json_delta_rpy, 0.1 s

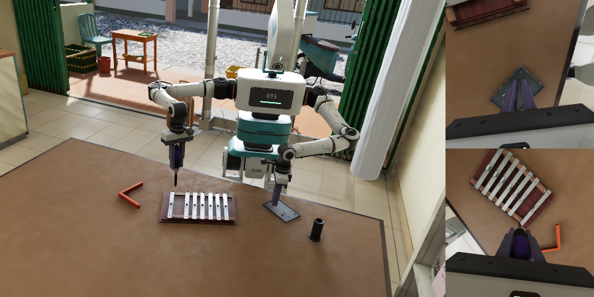R 410 -406 929, 0 0 -100, 58 -82 0, 30. L 432 45 793, 0 -3 -100, -100 3 0, 12. Base. Camera 1704 -251 1703, -89 3 -46, -2 100 9

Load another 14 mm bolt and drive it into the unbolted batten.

{"right": {"position": {"x": 0.1, "y": -0.1, "z": -1.5}, "grip": 0.16}, "left": {"position": {"x": -0.2, "y": 0.4, "z": -0.4}, "rotation": {"roll": 0.2, "pitch": 0.0, "yaw": 0.1}}}
